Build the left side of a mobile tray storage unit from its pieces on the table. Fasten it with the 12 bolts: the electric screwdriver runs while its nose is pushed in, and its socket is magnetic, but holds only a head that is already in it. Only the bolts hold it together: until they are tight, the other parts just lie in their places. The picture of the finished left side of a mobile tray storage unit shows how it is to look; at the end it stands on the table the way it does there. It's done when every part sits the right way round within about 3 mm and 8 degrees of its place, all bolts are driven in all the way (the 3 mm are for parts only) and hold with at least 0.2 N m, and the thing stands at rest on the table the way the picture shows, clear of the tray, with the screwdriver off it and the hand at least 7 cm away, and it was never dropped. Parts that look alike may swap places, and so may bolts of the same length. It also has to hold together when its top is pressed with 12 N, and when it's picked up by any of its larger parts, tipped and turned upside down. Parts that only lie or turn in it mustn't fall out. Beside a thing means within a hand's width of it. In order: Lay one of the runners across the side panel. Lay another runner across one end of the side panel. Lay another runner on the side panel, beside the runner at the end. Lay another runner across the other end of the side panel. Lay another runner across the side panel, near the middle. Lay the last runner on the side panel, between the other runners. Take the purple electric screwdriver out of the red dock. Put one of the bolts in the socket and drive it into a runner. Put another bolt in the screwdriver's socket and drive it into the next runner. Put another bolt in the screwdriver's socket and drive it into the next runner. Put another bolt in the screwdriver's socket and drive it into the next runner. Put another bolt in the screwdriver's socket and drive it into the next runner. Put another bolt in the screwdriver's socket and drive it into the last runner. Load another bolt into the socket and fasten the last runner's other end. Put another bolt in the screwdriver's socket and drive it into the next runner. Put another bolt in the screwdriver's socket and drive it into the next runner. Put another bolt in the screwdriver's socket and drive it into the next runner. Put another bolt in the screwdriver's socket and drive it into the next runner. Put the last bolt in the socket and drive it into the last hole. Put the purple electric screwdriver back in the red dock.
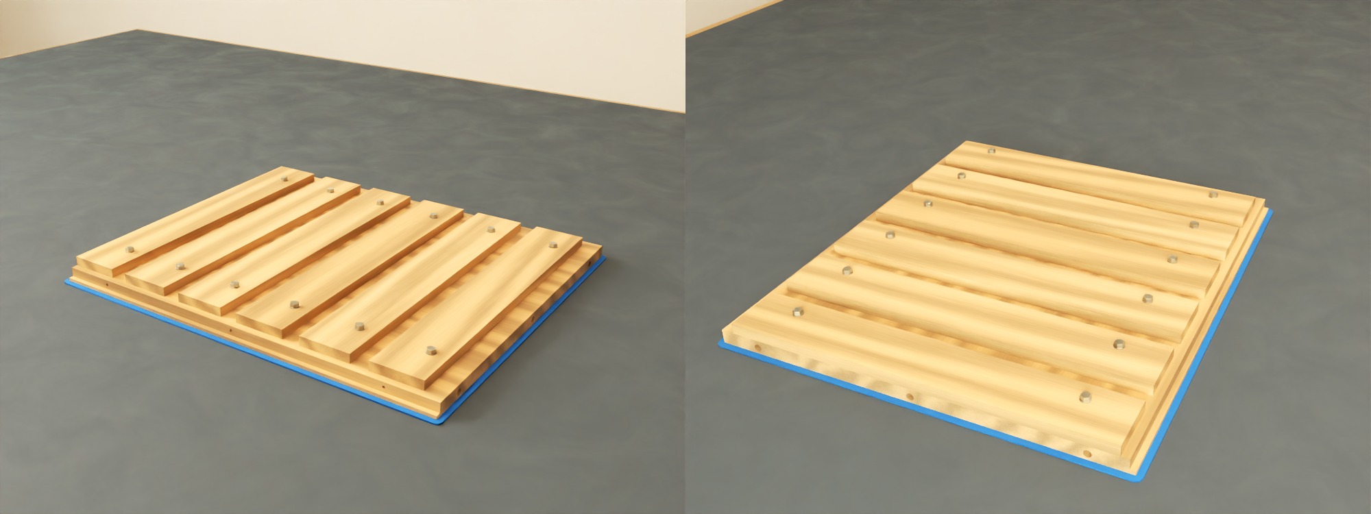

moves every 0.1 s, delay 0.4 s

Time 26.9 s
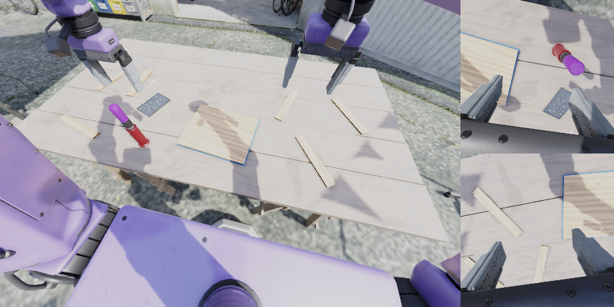C559 R546558333498600500403498522094e592515264 L421567348501600498403502522094e449497270

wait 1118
B502500502
R496500502500499500500 L495500497500499500500 B512500514
R487500506500497500500 L486500492500497500500e504500498 B527501532
R476501513500494500500 L473501486500494500500e508500497 B542502550
R469503518499492500500 L467504484499492500500e510501497 B548502557
R473503514499493500500 L471503485499493500500 B546502553
R486500504 L486500490 B535501541
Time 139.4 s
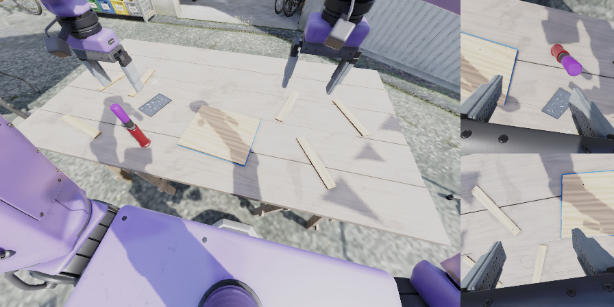C559 R545557334497600500402497521094e590515267 L420566348501600499402501522094e448498272

R504497493501501500500 L505497499500501500500 B518501522
R521497486501505500500 L522497509501505500500e498500504
R530498484501508500500 L532497515501508500500
R528499487501507500500 L530498516501507500500e497500504
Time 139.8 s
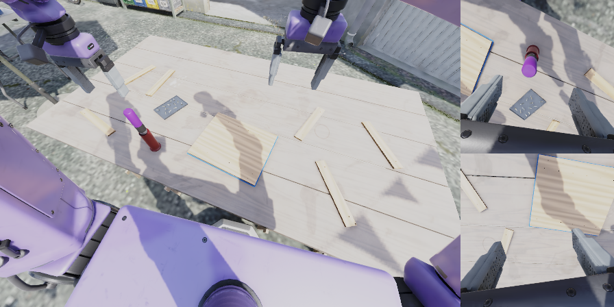C560 R537558336498600498401498514094e584515267 L411568341502600498401502514094e451497267

R518501495500505500500 L520500514500505500500
R508501499 L509502509e492499500
hold
hold
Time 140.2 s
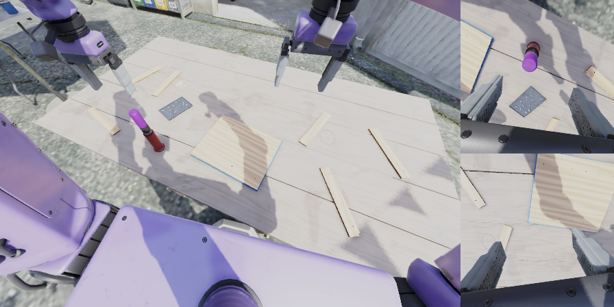C559 R544558334498600500402498520094e590515266 L419567347501600499402502521094e450498271

hold
hold
hold
hold
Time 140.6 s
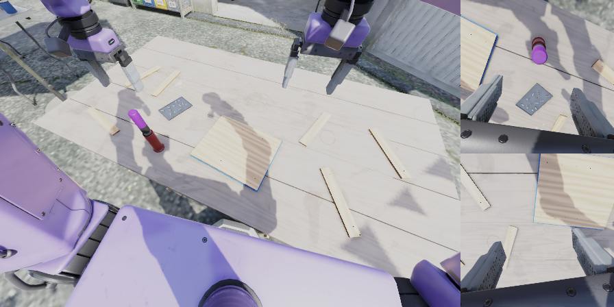C559 R546558333498600500403498523094e592515264 L421567348502600498403502523094e449498270

hold
hold
hold
hold
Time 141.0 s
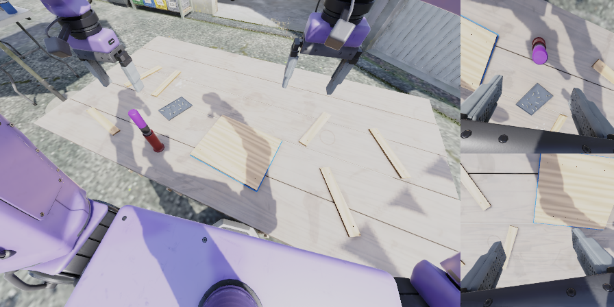C560 R546558333498600500403498523094e592515264 L421567348502600498403502523094e449497270

hold
hold
hold
hold
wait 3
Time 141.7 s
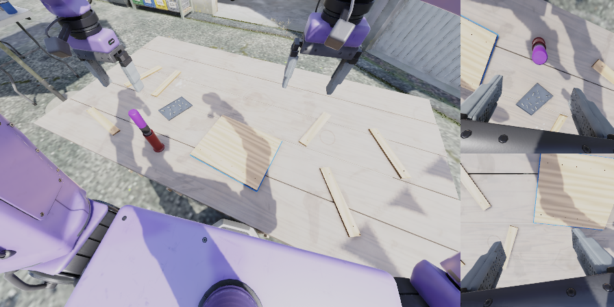C559 R546558333498600500403498522094e592515264 L421567348502600499403502523094e449497270

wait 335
R501502497500503500500
R503504492501507500500
R507509484501514500500
R511513476502521499500
R515519467502531499500
R518523460502538499500
R521526455502543498500
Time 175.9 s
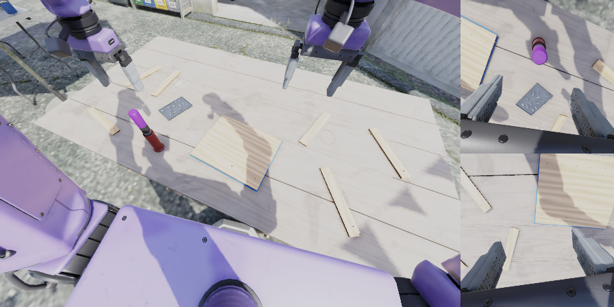C560 R547559330498600500404498529094e594516262 L421567348502600498403502523094e449497270

R522527453502544498500
R522527451502545497500
R522527450501546497500
R523527454500546497500
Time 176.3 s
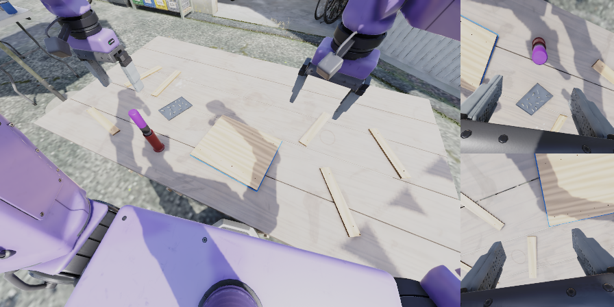C559 R552566318500600504423498564094e605518253 L421567348502600498403502523094e449497270

R525527459500546497500
R526528467500546497500
R528528473499546496500e521526483
R530528481498546496500
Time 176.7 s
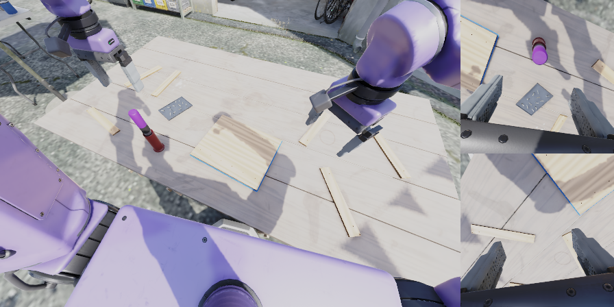C559 R559575302505600505465498594094e614523242 L421567348502600498403502523094e449497270

R532527489498546496464
R533527497498546497500
R534527503498545497500
R534527507498545497500
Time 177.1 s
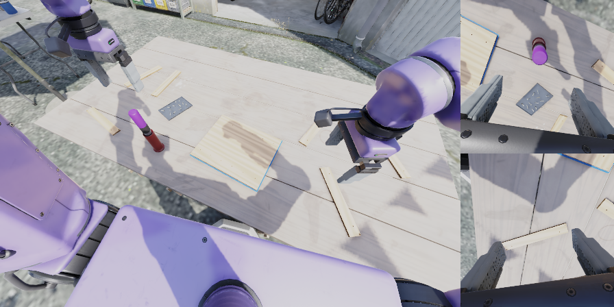C559 R568584292510599500517498599094e622531235 L421567348502600499403502523094e449497270

R535527509497545497500
R534527509497545497500
R533527509497545497500
R530524508497540498500
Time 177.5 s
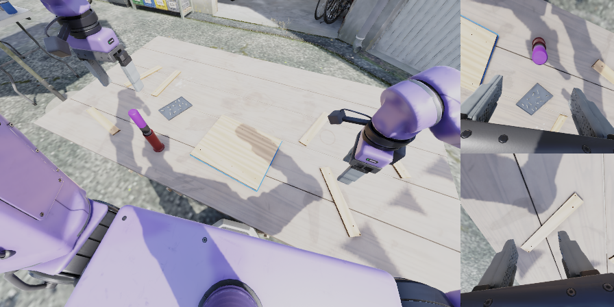C559 R578593292511599492564499577058e625537233 L421567348502600499403502523094e449497270

R525521507497535498500
R519515505498525499500
R512510504499517499500
R507504502500509499500
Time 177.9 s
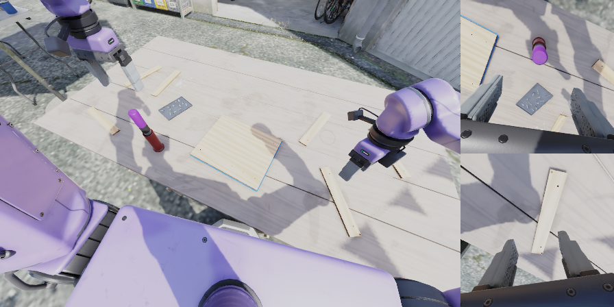C559 R589602295507598483594499535058e628543233 L421567348502600499403502523094e449497270

hold
R501500500
hold
hold
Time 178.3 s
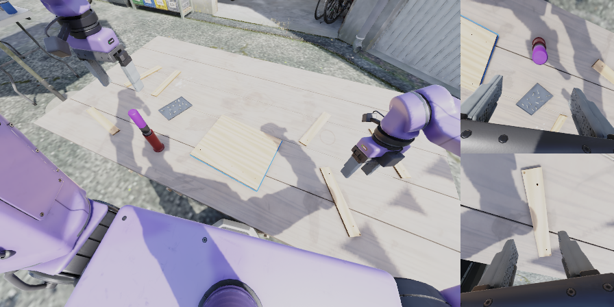C559 R594607297504598480599499511058e628545233 L421567348502600499403502523094e449497270

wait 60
R500503500
R500508500
R500516500
R500524500
R501534500
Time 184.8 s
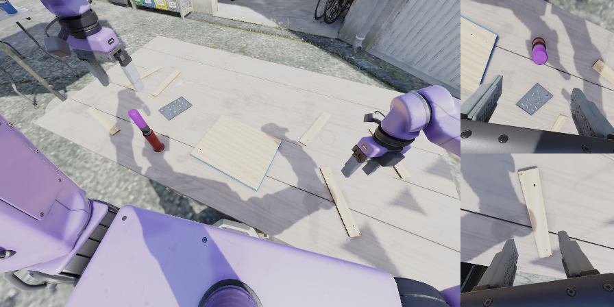C559 R594607297504598480599498510058e629545233 L421567348502600499403502523094e449497270

R501542500
R501547500
R501547500
R500541500
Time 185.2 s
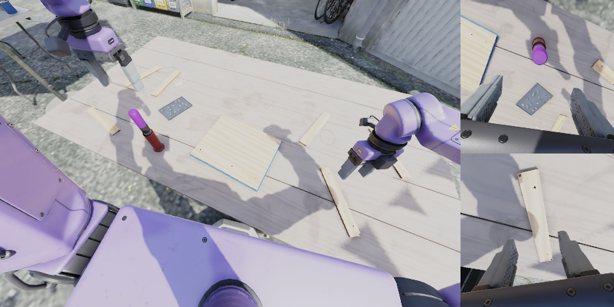C559 R594614297504598480599498510058e629547234 L421567348502600499403502523094e449497270

R500534500
R500525500
R501519500
R501512500
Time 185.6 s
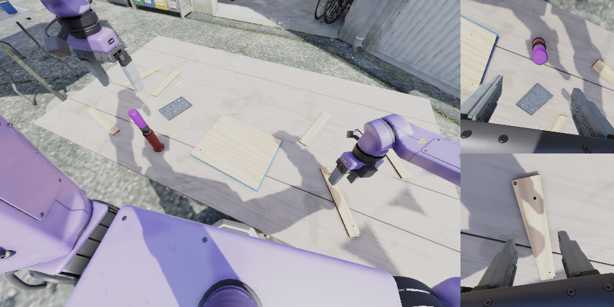C559 R595629297504598479599498510058e629551237 L421567348502600499403502523094e449497270

R500508500
hold
hold
hold
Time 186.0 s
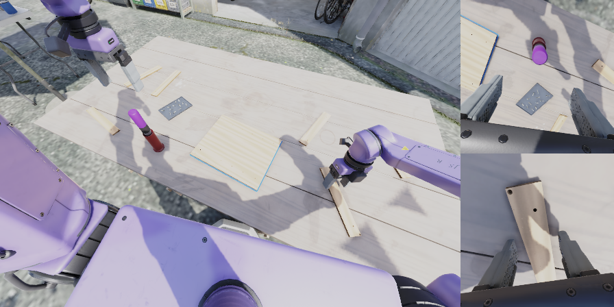C559 R595637297504598480599498510058e630553239 L421567348502600499403502523094e449497270

R500500500500500501460
R500500500500500501460
R500500500500500500462
hold
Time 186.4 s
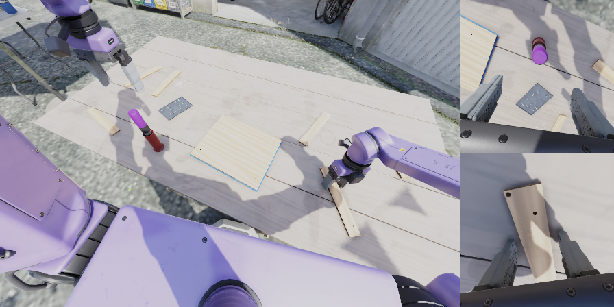C559 R595638297504598480599498510058e630553239 L421567348502600499403502523094e449497270

hold
hold
hold
hold
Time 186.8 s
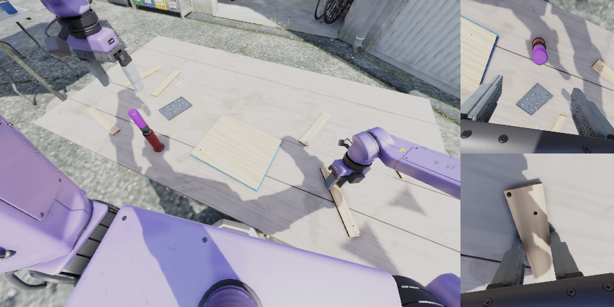C559 R595638297504598480599498510037e630553239 L421567348502600499403502523094e449497270

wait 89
R500499500 L501500500
R500495500 L505502499499500498500
R500488500500500501500 L513504497499500495500e500499500
R498477501500500502500 L525507495498500489500e499499500
R494468505500501504500 L537510493497500484500e499499501
R485465514499502512500 L551514491495500478500e496500502
R473466524498504521500 L561517489494500473464e493500503
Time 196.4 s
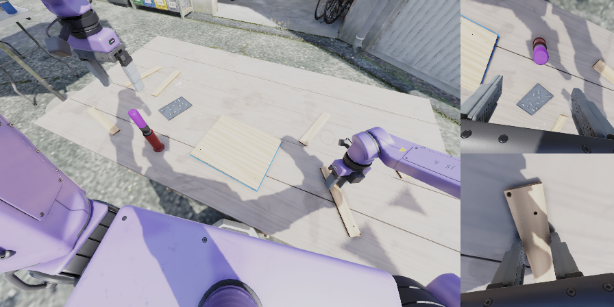C559 R595636297504598480599498510037e630553238 L423568348504600498403504522094e449497270

R462469535497506531500 L567518488493500470500
R455470542498507537500 L570518488493500469500e483500506
R451470546499508540500 L571517487492500469500
R451470548501509542500 L570517487493500469500
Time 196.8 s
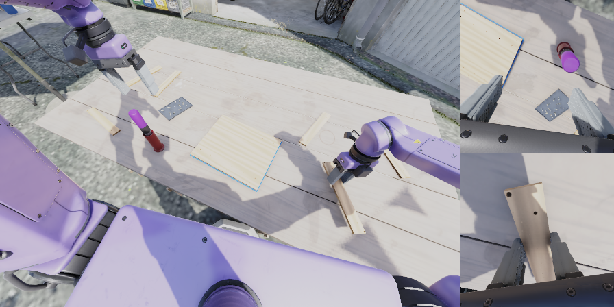C559 R591626301493598479599509508037e629551239 L437572345525597493406526522087e448497271

R452469549502510542500 L570517487493500469500e475505518
R453468550503510542500 L569516488493500469500
R454467550504509542500 L569516488493500469500e476512530
R455467550504509542500 L568515488493500468500
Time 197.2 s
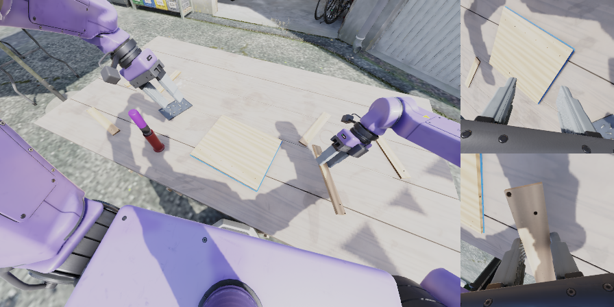C559 R576615315451585479587550500037e627552248 L461579341556582486420558518058e442498273

R457467549505509541500 L567515488493499468500e478522540
R459467548506510540500e487538526 L566513489493499468500
R464470543506509536500e487542522 L565513489493499469500e487535550
R471475536505508530500e487543518 L562512489493500470500
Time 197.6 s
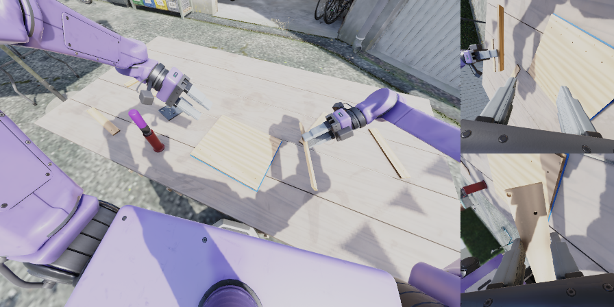C559 R560604332416553488554584495037e624559258 L484585337580556480446583513058e434501282

R480481526504506522500 L555510491494499473500
R487490516503504515500e492524508 L546511492495499477500
R493495508 L533507495496499483500
R497497503 L522504496497499489500
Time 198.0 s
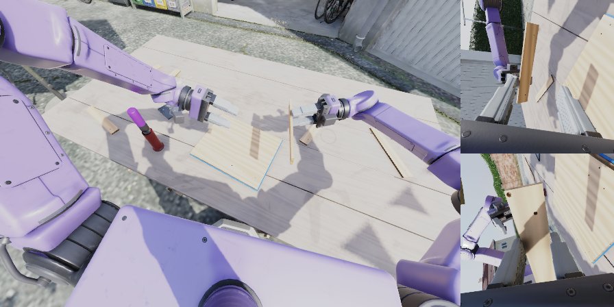C560 R548593346401515498515599498037e619570267 L506588333595523476478597505058e429511297

L511501498
hold
L501500500500500499500
hold
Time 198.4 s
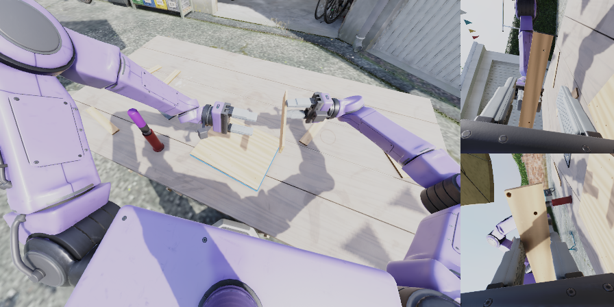C560 R545590350400502502502600500037e617575269 L519591331597500476500600500058e429522308

L500500500
hold
hold
hold
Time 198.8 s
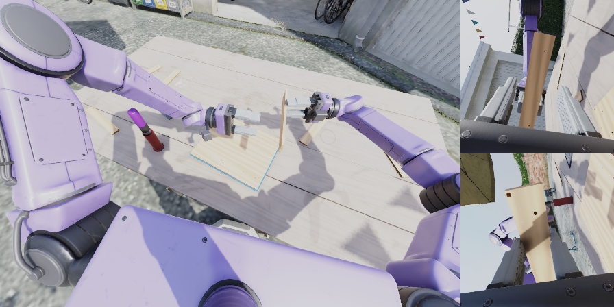C559 R545589351400502502502600500037e617575269 L521591331597498477502600499058e429524310

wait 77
L502500499
L507500499
L516500497
L528500495
R500500500 L536500493
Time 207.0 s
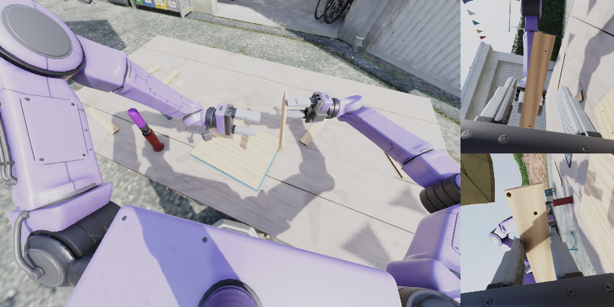C559 R545589350400502502502600500037e617575269 L521591331597498477502600499058e429524309

L538500492e524503504
L534500493
L526500494
L519500495
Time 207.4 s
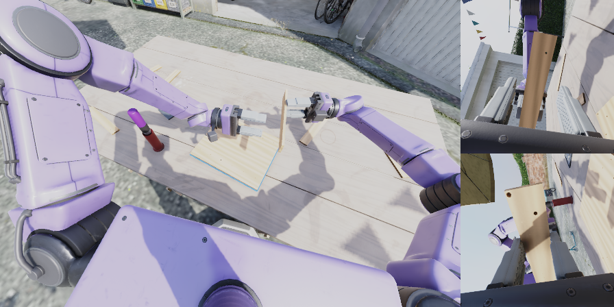C559 R545589350400502502502600500037e617575269 L528591329597497476502600499058e433525311

L511500497
L507499498
hold
hold
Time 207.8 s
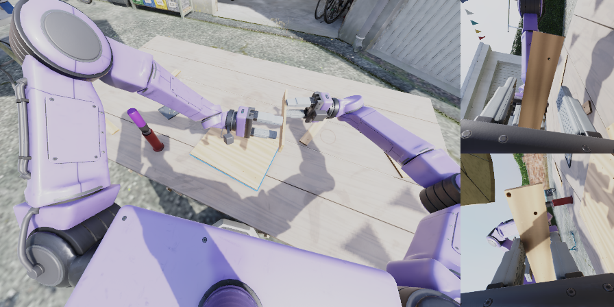C559 R545589351400502502502600500037e617575269 L538591327597498476502600499058e439526312

hold
L500500500500500500460
L500500500500500500460
L500500500500500500460
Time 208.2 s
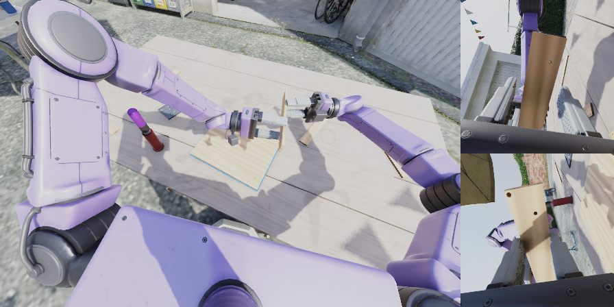C559 R545589351400502502502600500037e617575269 L540591327597498477502600499058e440526312

hold
hold
hold
hold
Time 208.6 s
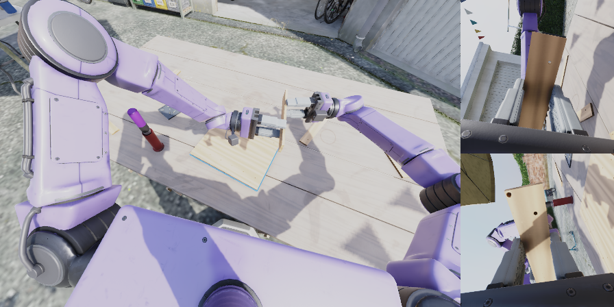C559 R545589351400502502502600500037e617575269 L540591327597498477502600499037e440526312

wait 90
R500500500500500500521
hold
hold
hold
R502500499 L494500500
R505499499 L485499500501500502500
R512499499e502505496 L472497494502502508500e489476482
R521499499 L462492481505504518500
R531500500500502499500 L456488466507506527500
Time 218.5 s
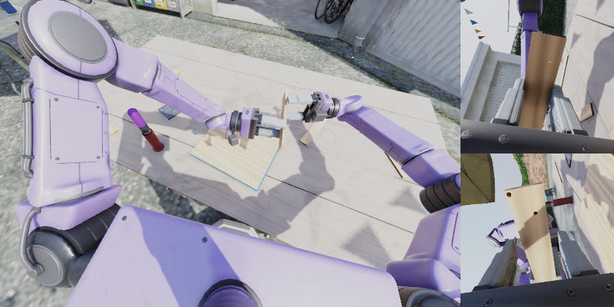C559 R545589351400502502502600500058e617575269 L540591327597498477502600499037e440526312

R541501501500505498500 L453485456509507533500e501433416
R542501503500509496500 L456487459509507532500
R536502506499512494500 L463492469508506527500
R530503509499515493500 L470497479507505521500e494480452
